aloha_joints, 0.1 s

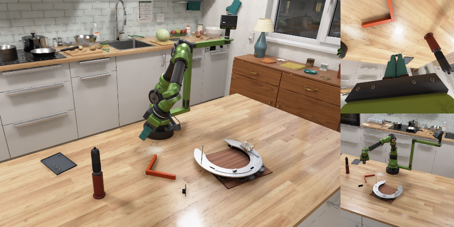R joints -15 26 -56 103 -33 81 83, 260 -264 186, -40 -32 -86, 62 -79 0, 6. Camera 1101 -796 747, -71 56 -42, 61 79 3
[-0.257, 0.454, -0.971, 1.802, -0.568, 1.416, 1.455, 0.06]

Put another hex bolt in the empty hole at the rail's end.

[-0.310, 0.424, -0.931, 1.779, -0.523, 1.453, 1.469, 0.00]
